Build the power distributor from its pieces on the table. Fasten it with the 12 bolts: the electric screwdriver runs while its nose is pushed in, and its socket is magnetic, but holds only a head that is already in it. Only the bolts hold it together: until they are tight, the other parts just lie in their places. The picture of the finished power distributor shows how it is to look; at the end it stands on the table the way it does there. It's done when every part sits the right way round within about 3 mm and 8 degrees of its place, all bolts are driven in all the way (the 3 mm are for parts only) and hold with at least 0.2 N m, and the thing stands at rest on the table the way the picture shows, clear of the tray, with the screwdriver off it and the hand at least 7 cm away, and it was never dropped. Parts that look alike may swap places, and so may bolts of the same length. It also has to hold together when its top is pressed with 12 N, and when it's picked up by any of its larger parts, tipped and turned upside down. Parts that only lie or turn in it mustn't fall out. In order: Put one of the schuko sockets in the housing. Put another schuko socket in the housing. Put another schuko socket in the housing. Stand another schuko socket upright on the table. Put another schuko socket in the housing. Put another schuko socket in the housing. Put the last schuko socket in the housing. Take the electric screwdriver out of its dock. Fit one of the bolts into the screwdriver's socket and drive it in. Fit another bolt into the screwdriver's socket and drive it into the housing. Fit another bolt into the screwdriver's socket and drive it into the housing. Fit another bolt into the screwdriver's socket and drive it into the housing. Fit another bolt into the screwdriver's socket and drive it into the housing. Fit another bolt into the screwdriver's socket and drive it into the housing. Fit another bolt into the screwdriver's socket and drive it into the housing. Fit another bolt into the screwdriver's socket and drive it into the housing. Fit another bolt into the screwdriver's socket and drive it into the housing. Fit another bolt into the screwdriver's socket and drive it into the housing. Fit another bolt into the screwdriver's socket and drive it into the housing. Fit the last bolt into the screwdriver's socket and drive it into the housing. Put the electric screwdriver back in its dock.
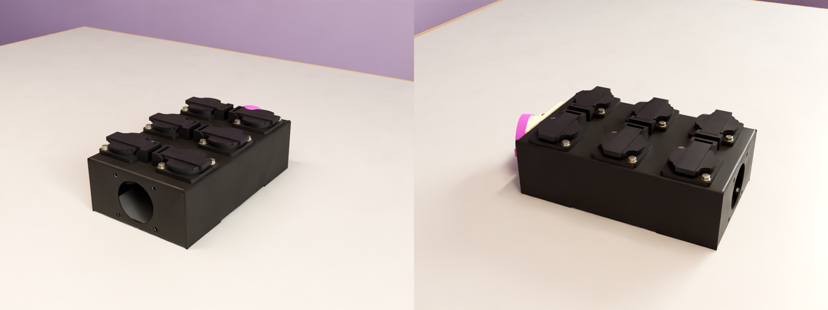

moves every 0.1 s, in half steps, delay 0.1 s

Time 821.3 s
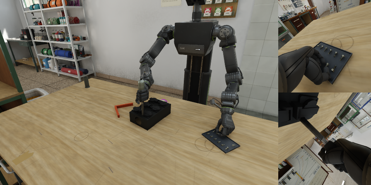C525 R490600438423510437563516424000t531555586i516528562m505526563r493523560l483523559e514580557 L597647420465594501501500600004t515472590i515448591m505463562r492466556l482467550e654605506

Rl499510479 L501506502
L501498502
Lt499500501
R501498502502500499500i503509483
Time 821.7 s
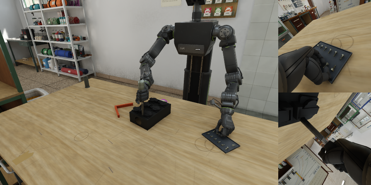C525 R490600438423510437563516424000t531555586i516528562m505526563r493523560l482523559e514580557 L597647420465594501501500600004t515472590i515448591m505463562r492466556l482467550e654605506

hold
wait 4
Ri502509483
Lt499501500
hold
